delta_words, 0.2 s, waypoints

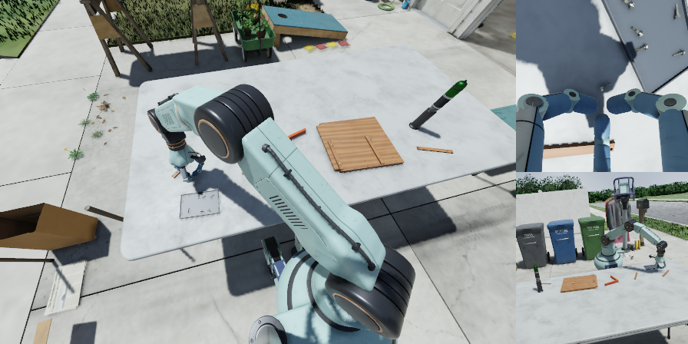R -269 623 310, 5 95 -32, -78 -16 -60, 13, tips 0 -14 132, 13 7 132, -13 7 133. Base. Head -14 62. Camera 650, 0 88 47, 100 0 0

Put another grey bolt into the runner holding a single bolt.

R near 1 open 1t500500500i499500500m500500500 E499499
